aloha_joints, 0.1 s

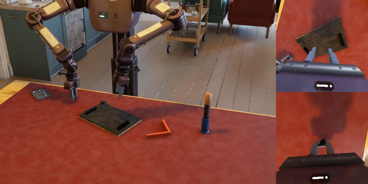R joints 69 42 -120 104 -49 -25 64, 334 -178 45, 0 1 -100, -99 13 0, 24. L joints 84 48 -110 106 -58 -4 93, 427 161 171, -1 -19 -98, 79 60 -12, 42. Torso joints 853. Base. Camera 1922 746 1007, -85 -27 -46, -30 95 -1
[1.467, 0.840, -1.927, 1.845, -1.012, -0.071, 1.615, 0.38, 1.200, 0.728, -2.087, 1.808, -0.860, -0.435, 1.116, 0.22, 0.853, 0.000, 0.000, 0.000]

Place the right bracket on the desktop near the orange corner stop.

[1.379, 0.944, -1.877, 1.830, -0.853, 0.047, 1.620, 0.38, 1.284, 0.699, -2.118, 1.850, -0.900, -0.397, 1.014, 0.00, 0.852, 0.000, 0.000, 0.000]
